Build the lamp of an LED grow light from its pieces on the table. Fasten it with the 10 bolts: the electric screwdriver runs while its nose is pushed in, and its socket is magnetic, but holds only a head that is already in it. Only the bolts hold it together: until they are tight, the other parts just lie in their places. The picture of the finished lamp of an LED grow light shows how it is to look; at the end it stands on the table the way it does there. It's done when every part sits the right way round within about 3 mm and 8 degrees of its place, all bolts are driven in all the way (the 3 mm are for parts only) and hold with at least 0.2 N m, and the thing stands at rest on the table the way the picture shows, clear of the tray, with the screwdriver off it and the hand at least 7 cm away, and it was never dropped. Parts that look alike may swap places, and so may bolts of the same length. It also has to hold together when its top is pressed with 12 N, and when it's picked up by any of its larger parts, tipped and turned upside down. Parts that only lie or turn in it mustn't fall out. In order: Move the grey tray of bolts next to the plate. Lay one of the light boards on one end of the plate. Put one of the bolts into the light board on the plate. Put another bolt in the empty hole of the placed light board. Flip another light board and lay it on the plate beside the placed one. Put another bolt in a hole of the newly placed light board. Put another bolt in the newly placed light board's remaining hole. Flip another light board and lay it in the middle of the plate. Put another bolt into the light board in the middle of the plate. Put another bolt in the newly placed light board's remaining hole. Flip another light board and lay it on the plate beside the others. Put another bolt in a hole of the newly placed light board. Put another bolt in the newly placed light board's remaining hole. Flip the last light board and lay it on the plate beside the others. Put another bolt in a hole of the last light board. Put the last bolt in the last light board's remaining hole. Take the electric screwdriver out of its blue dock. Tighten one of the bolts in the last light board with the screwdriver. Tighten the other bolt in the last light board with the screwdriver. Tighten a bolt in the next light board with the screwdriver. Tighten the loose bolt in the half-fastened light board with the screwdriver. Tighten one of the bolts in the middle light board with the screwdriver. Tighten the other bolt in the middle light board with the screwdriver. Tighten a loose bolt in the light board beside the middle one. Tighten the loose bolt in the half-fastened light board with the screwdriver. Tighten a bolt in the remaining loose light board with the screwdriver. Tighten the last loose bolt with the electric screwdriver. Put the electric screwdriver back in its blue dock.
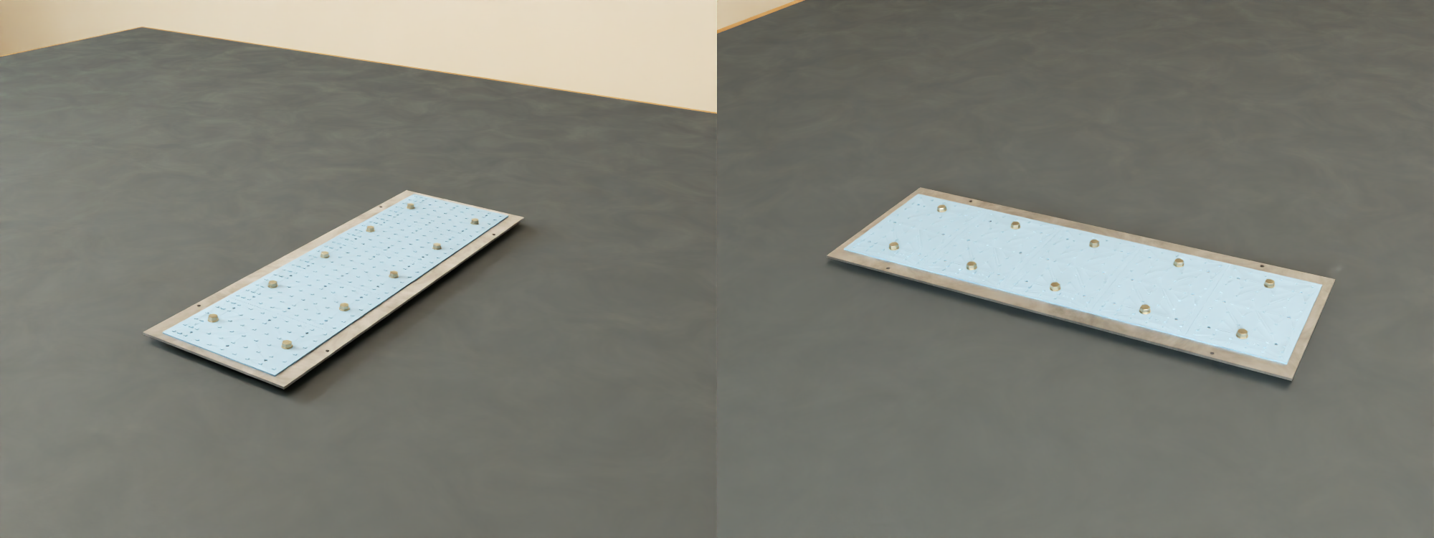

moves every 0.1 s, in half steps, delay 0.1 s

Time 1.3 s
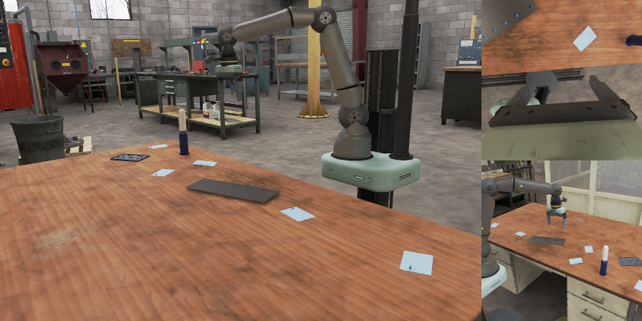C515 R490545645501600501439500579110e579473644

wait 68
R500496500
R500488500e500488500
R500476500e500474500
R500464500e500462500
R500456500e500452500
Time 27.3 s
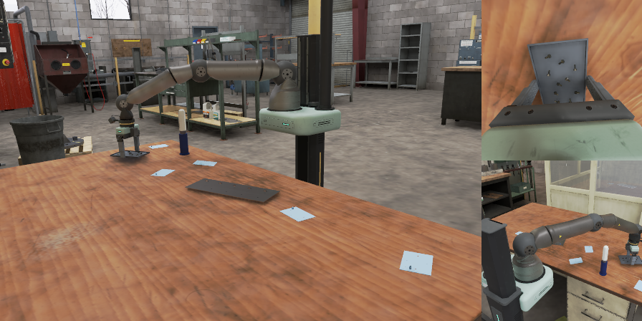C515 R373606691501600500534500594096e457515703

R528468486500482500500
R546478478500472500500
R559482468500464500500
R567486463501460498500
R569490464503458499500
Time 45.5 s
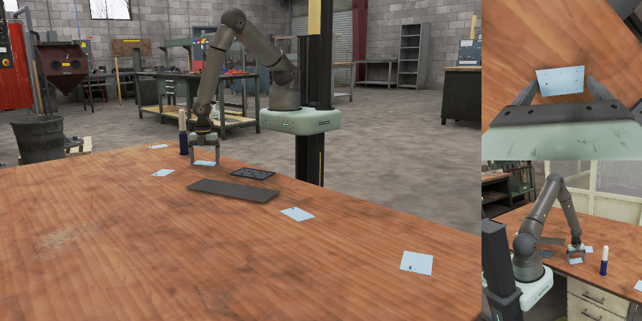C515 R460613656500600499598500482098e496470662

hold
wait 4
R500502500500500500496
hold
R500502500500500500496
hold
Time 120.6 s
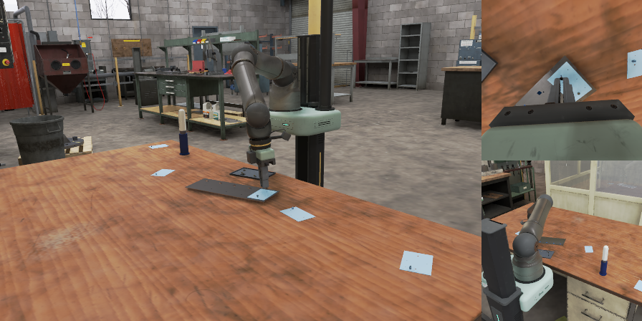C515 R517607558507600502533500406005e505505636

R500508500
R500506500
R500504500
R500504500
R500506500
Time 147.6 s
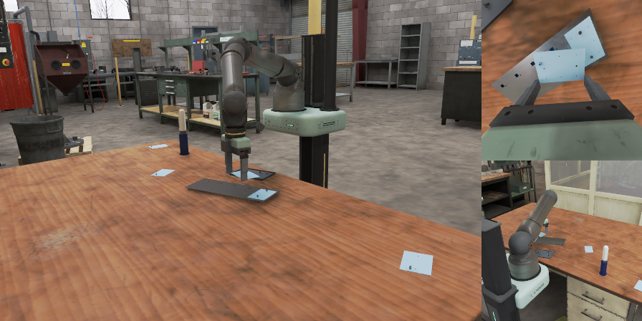C515 R494597558498600499550500413089e499498640

hold
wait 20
R493498506498504504500
R486496514496510509500
R473492528494520519500
R459490541492530529500
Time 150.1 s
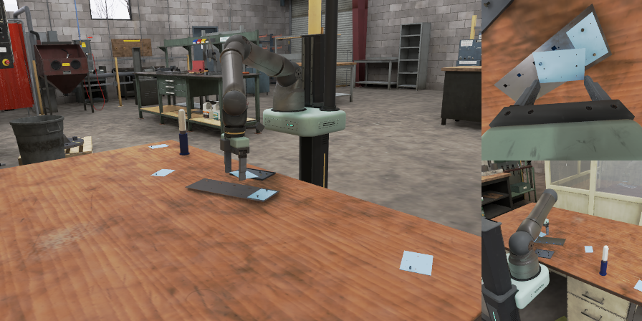C515 R492596561493600497545501410089e499492642

R447486554489540537500
R440484566491546542500
R437482573494548545500
R437480573498548547500
R439484574504548547500
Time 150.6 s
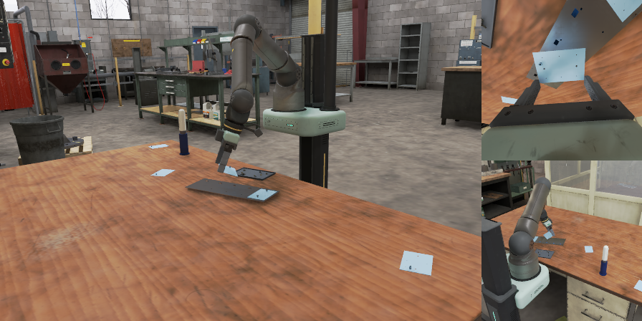C515 R476592578455589500504502400089e514475642

R441488575508548549500
R442492578511548548500e530532465
R445494579516548546500
R444498578521548543500
R446500577524548542500
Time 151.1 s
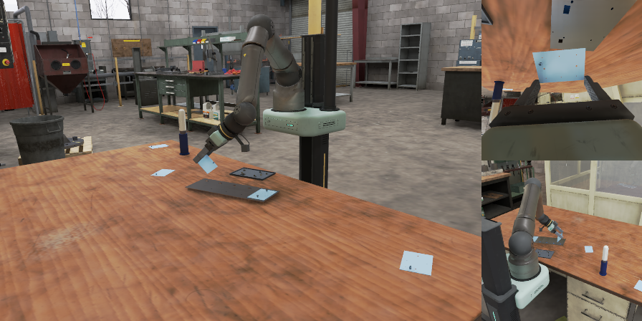C515 R459589600429561535458503409089e521485632

R448504578527548539500
R453508578528546536500
R462514566525538528500
R473518549518528520500
R485522531512518514500
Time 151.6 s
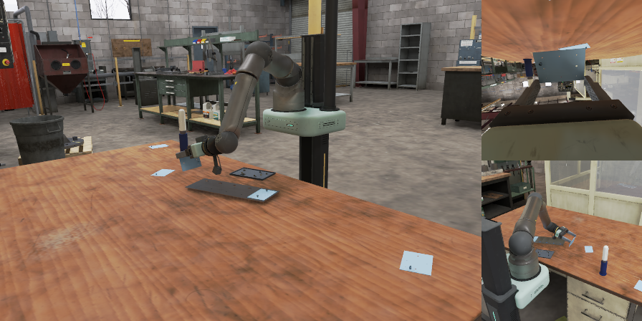C515 R447590620437525574424502435089e516509626

R494524515507508505500
R498518506
R499510502500500500500
R500510500
R500510500
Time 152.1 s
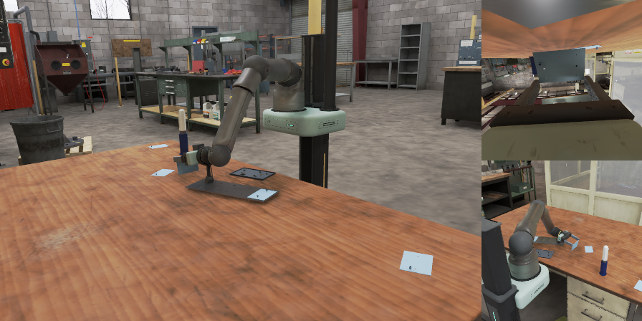C515 R445595623441519578421501439089e515516626

R502508494
R506506490
R508504486
R507502488
R507502488
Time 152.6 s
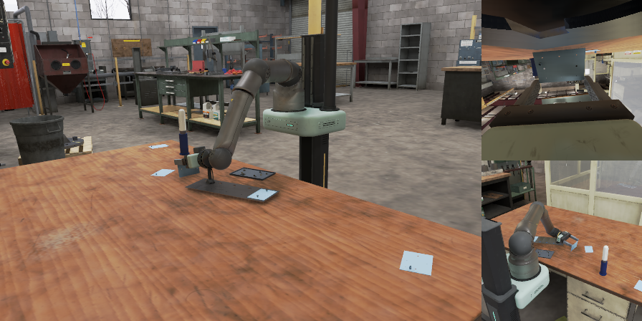C515 R447597621441519578421501439089e515518625

R508504486
R510504487498500499500
R510504487496500498500
R511504485493500495500
R511506485490500492500
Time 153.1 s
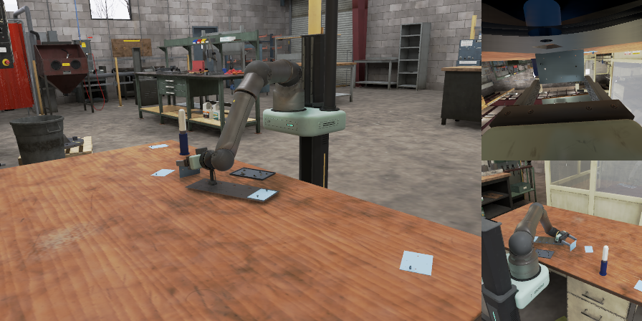C515 R449597618441520578420501440089e517519625

R510508487485500489500
R510508487481500488500
R510510487478500484500
R509512489475500481500
R508512490472500478500
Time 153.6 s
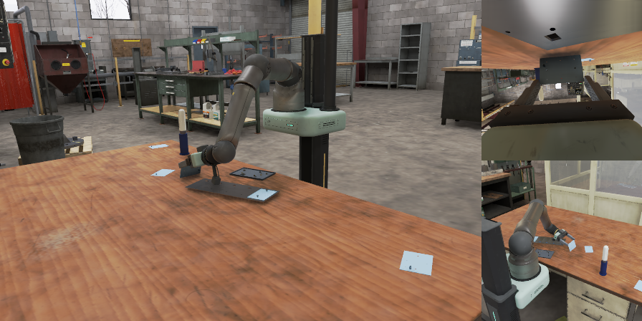C515 R452599614444539573421501439089e515510627

R508514490471500477500
R508514492471500477500
R508514492471500477500
R507514494471500477500
R507514494471502477500e462460538
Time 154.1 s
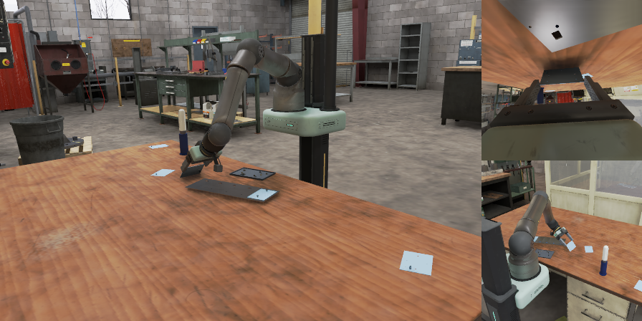C515 R454603611456568558421501439089e508496634

R507514494471502477500
R505514493469500476500
R505516493467500475500
R504518495465500475500
R503518497465500475500
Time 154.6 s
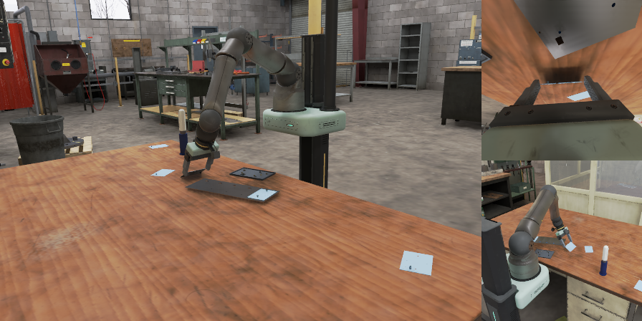C515 R456607609474590535421501439089e496487647

R503516499464500472500
R501516498464500472500
R501512498463500474500
R501510498475500483500
hold
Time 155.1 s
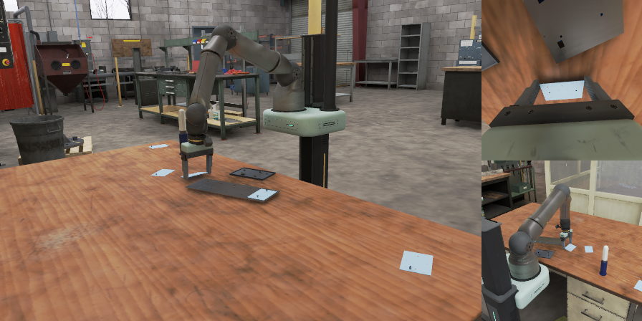C515 R457611608498600503421500439089e482486664

R500504500
hold
hold
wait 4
R499496502
R497488501
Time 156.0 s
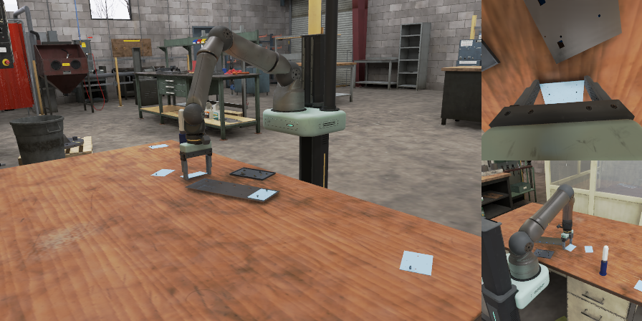C515 R457611608499600502421500439089e482486665

R501478498
R504472495
R511468489500498500500
R521468481501496498500
R537470463501492498500
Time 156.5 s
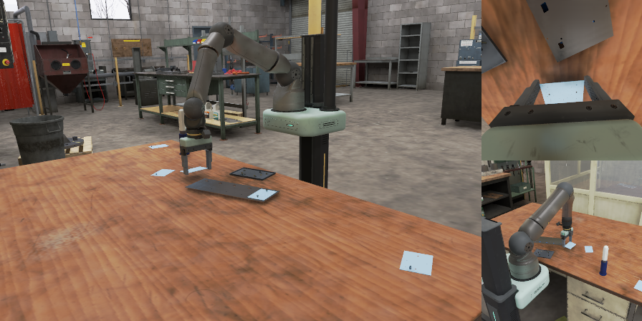C515 R459604606499600501422500438089e484481665

R547474448500490500500
R558482439500488500500
R562488435500486500500
R566492434500486500500e524510462
R569494433498488499500
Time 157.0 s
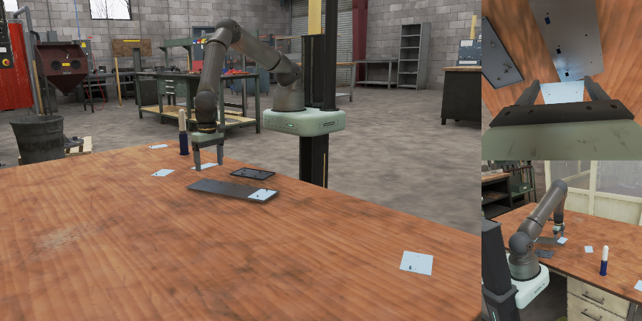C515 R474599591499600502429500429089e492481656

R567496433498488499500
R570496430500486500500
R570498430500486500500
R568500431499486502500
R566502434500486500500
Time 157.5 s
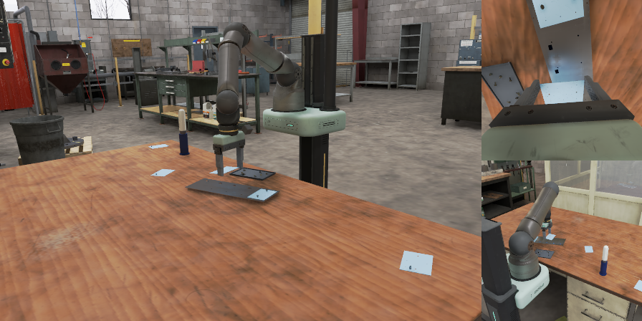C515 R493598571499600501439500421089e501486643

R562504439500488500500
R551512450498490499500
R539518464498492499500
R524520480
R512520492500498500500
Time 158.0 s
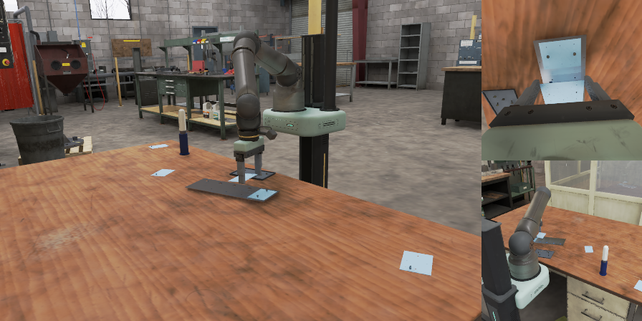C515 R507601558499600501447500415089e509494634

R503518497
R501512498
hold
R500502500
hold
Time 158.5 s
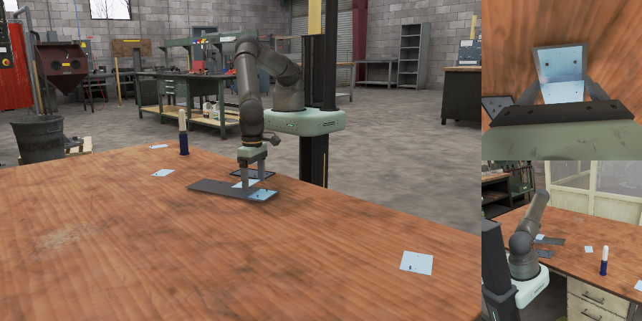C515 R508604557499600501447500415089e509496633

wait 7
R500506500
R500512500
R498516499
R498516499499500502500
R497516501
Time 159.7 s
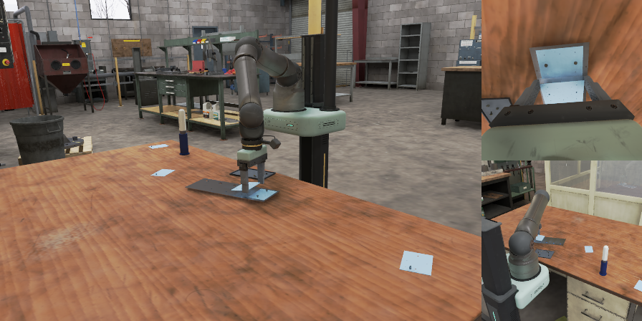C515 R508607557499600501447500415089e509498633

R497514501
R497512501
R500508500
R500504500
R500502500
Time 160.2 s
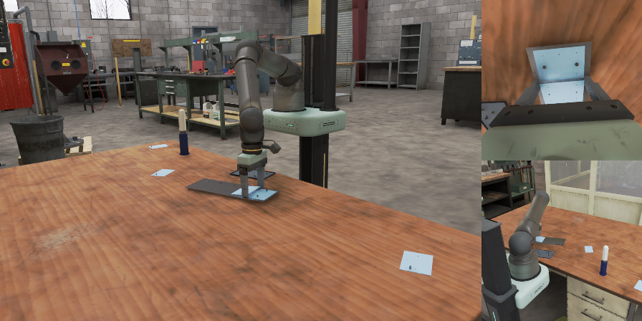C515 R508610557498600501447500415089e509500632

R500502500
hold
hold
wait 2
R500500500501500498514
R500500500501500498503
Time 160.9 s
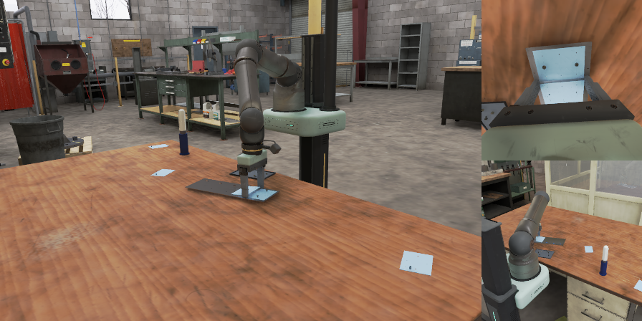C515 R508610557499600501447500415102e509500632

R500500500500500500496
R500500500
hold
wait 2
R501494498
R501486498
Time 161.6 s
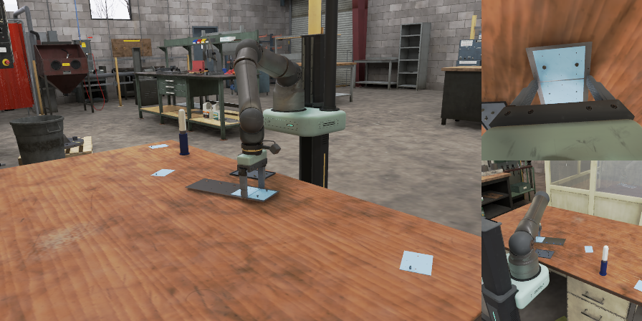C515 R508610557499600501447500415098e509500632

R501474498
R500466500
R499470502
R502478501
R502488501
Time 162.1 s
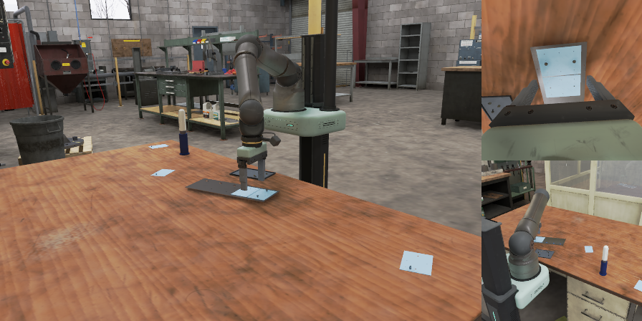C515 R508603557499600501447500415098e509495634

hold
hold
hold
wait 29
R500500500500500500460
R500494500500502500460
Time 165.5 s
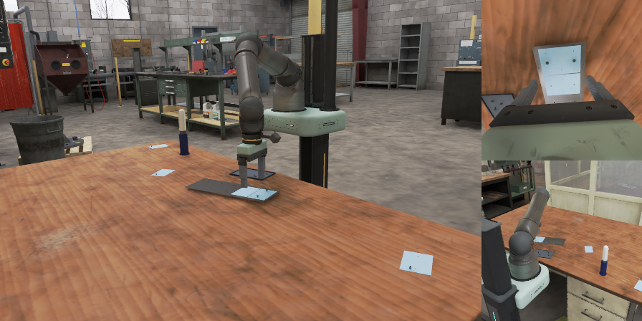C515 R508602557499600501447500415097e509495634

R499486502500502500460
R497480512505508504460
R493476523510518508460
R486478538515530515500
R482482553520540519500
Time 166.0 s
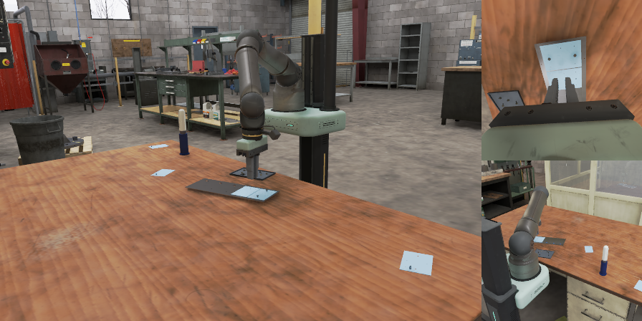C515 R507597561494600506438501421013e512489634

R483488562526548522500e524486495
R482492568530552521500
R483496571531552519500
R485498572534552516500
R485500572536554513500
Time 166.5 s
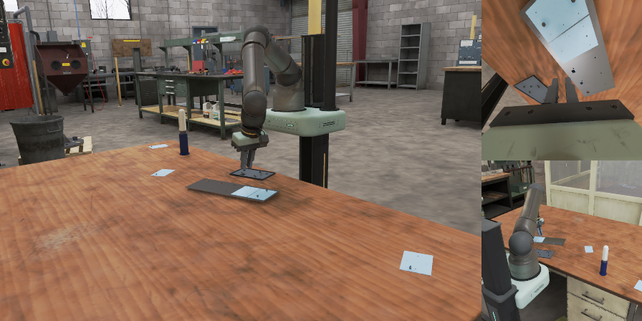C515 R502594579485592537409502459013e518489632

R483502571537554509500
R488502571537552505500
R492504570537552500500
R495506569536554496500
R496506568537554494500
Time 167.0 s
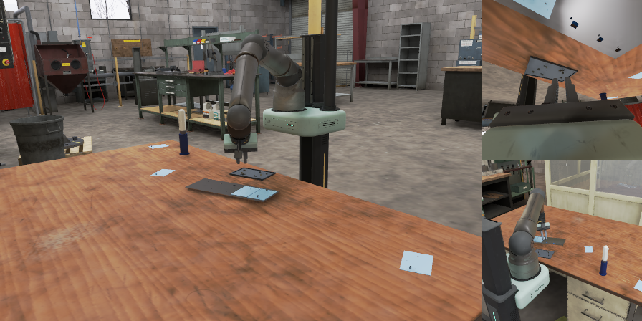C515 R499594599509573568401502510013e511500631

R495508565537552489500
R496508561534552486500
R497512555530550484500
R499518549526544485500
R499522539521534487500
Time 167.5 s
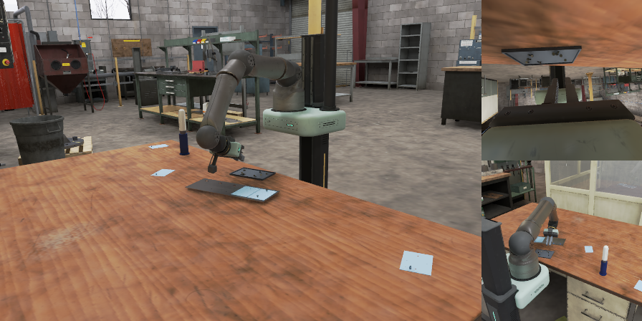C515 R499597616552545573418502557013e497513637

R498522525515522491500
R496518514507512494500
R496512505
R500508500500502500500
hold
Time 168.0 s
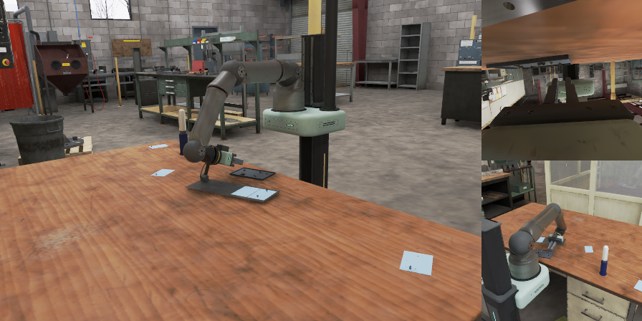C515 R498601621565535567428501569013e493520639

hold
hold
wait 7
R501502503
R510504508
R514510512
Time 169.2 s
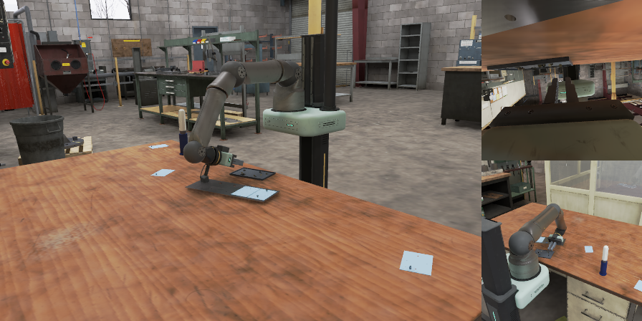C515 R499602621565535567428501569013e493519639

R516516513
R515520511500498500500
R510514506
R503510503
hold
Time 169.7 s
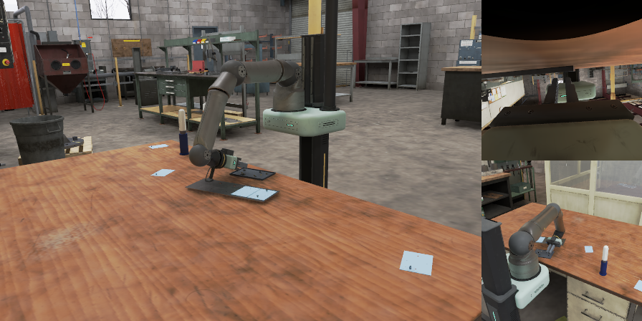C515 R502606624564535568427501569013e494519639

hold
hold
hold
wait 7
R500502500500502500500
R499506502500504500500
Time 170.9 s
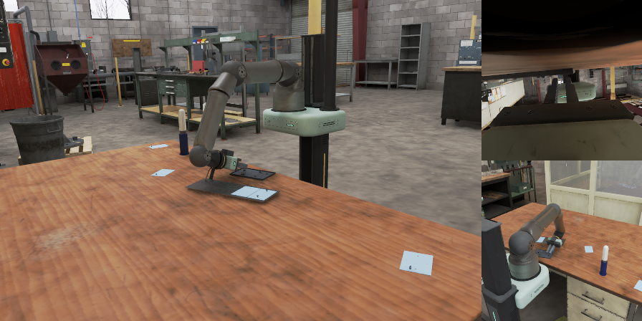C515 R502606624565535567428501569013e493519639

R499508502
R499510502500502500500
R499508502500502500500
R499506502
R500504500
